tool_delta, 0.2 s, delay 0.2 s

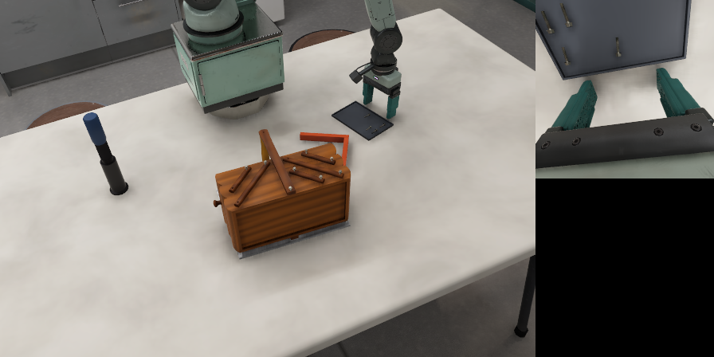R 249 904 1176, 0 100 0, -61 0 79, 80. Camera 920, -5 70 71, 100 8 0

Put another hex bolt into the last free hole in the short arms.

R502501477500512502500
